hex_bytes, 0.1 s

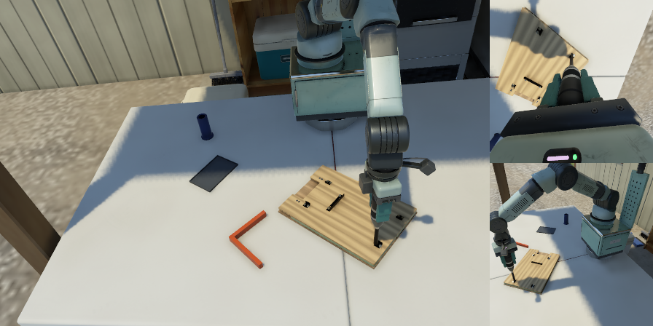R 194 734 595, 0 100 0, 7 0 -100, 36. Camera 1654, -11 67 74, 99 16 0

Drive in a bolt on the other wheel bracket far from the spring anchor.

7FA7FE804800800800FFF
